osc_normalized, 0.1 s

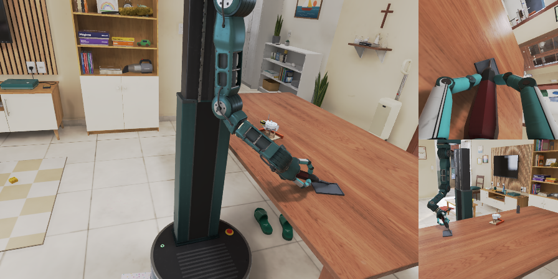R 232 328 62, 2 89 -45, 87 20 45, 25, tips 0 -22 149, 17 10 148, -18 10 149. Base. Camera 930 -373 627, -84 32 -44, 32 94 8

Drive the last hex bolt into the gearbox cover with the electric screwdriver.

[0.004, 0.015, -0.008, 0.008, -0.002, -0.007, 0.86, 0.000, -0.006, 0.000, 0.000, 0.000, 0.000, 0.000, 0.000, 0.000, 0.000, 0.000, 0.000]
